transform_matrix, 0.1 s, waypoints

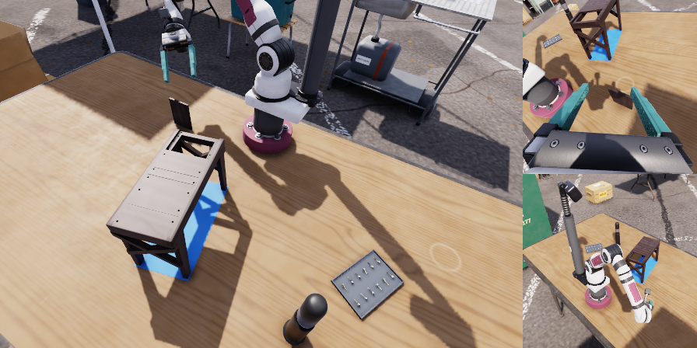R 81 -285 177, 63 53 -58, 46 -85 -28, 80. Camera 645 293 619, -59 -28 -76, -49 87 7
matrix: 0.633 0.455 0.626 0.081 0.089 -0.846 0.525 -0.285 0.769 -0.276 -0.577 0.177; gripper: 0.080

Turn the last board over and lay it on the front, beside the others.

matrix: 0.278 0.314 0.908 0.065 0.008 -0.946 0.324 -0.282 0.961 -0.082 -0.265 0.136
